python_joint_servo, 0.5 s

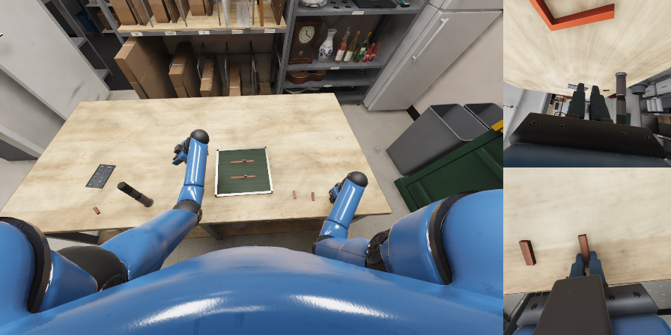R joints 38 4 91 0 -95 -41, 383 -449 12, 0 0 -100, 6 -100 0, 13. L joints -3 24 76 -46 -100 86, 579 347 148, -2 71 -70, -100 -2 0, 14. Torso joints 697. Base. Camera 98 -3 848, 52 -3 -86, -6 -100 0
right.servo_j([0.657, 0.071, 1.594, 0.002, -1.663, -0.719])
right.gripper.move(0.013)
left.servo_j([-0.053, 0.427, 1.321, -0.798, -1.744, 1.497])
left.gripper.move(0.014)
torso.move(0.697)
base.move(0.000, 0.000, 0.000)

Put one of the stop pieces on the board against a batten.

right.servo_j([0.641, 0.060, 1.669, 0.019, -1.717, -0.675])
right.gripper.move(0.000)
left.servo_j([-0.133, 0.375, 1.358, -0.883, -1.712, 1.367])
left.gripper.move(0.020)
